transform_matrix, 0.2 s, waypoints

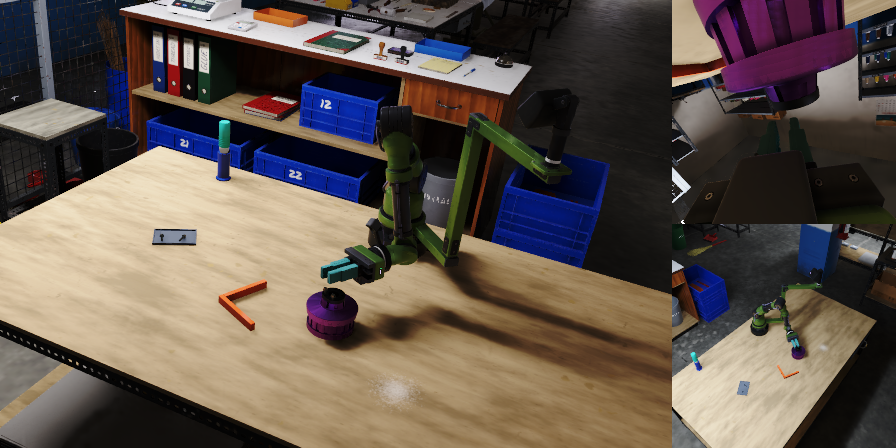R 330 291 128, 97 23 -3, -23 97 8, 17. Camera 853 1462 948, -36 -80 -47, -93 36 10
matrix: -0.044 -0.228 0.973 0.330 0.077 0.970 0.230 0.291 -0.996 0.085 -0.026 0.128; gripper: 0.017

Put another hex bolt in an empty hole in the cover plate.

matrix: -0.148 -0.166 0.975 0.340 0.258 0.945 0.200 0.268 -0.955 0.281 -0.097 0.138; gripper: 0.044
